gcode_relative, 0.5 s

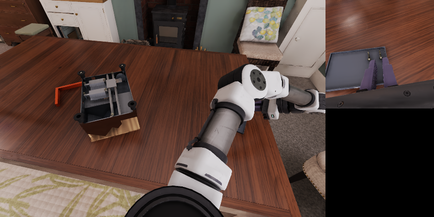R 773 -268 39, 32 76 -57, 94 -30 14, 13. Base. Head 11 48. Camera 247 15 543, 66 13 -74, 19 -98 0

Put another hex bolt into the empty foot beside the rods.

G91 G1 X11.4 Y23.7 Z-14.3 A0.0 B0.0 C0.5 S13.0
